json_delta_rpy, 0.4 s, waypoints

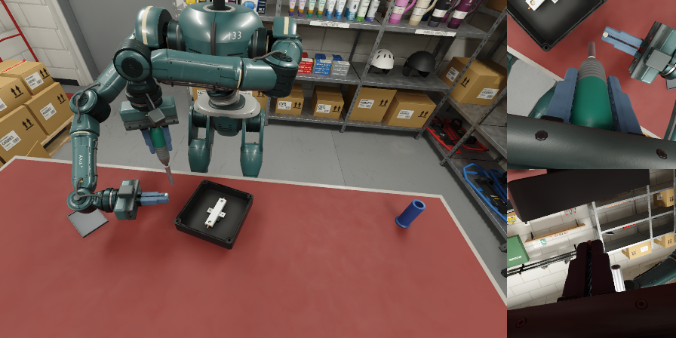R 495 -102 113, -25 96 -11, -97 -25 0, 3. L 467 -81 291, 0 1 -100, 39 -92 -1, 30. Base. Camera 900 166 677, -70 -2 -71, -7 100 5

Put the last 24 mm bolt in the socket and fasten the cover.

{"right": {"position": {"x": -0.1, "y": -0.1, "z": 0.1}, "grip": 0.00}, "left": {"position": {"x": 19.8, "y": -10.0, "z": -6.9}, "rotation": {"roll": -0.1, "pitch": 0.0, "yaw": -17.6}, "grip": 0.00}}
